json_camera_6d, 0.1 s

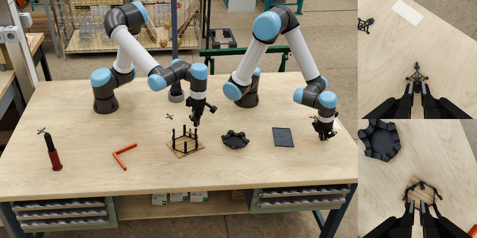R 86 12 1626, -1 80 60, -48 52 -71, 11. L 742 88 1739, 23 64 73, 63 47 -61, 13. Camera 1168, -1 -79 -61
{"right": {"position": [0.086, 0.012, 1.626], "rotation": [0.877, 0.292, -0.381, -0.480, 0.520, -0.707], "gripper": 0.011}, "left": {"position": [0.742, 0.088, 1.739], "rotation": [0.738, -0.604, 0.300, 0.634, 0.470, -0.614], "gripper": 0.013}}

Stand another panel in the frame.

{"right": {"position": [0.086, 0.011, 1.626], "rotation": [0.877, 0.292, -0.381, -0.480, 0.520, -0.707], "gripper": 0.011}, "left": {"position": [0.723, 0.074, 1.725], "rotation": [0.694, -0.622, 0.363, 0.693, 0.437, -0.574], "gripper": 0.010}}
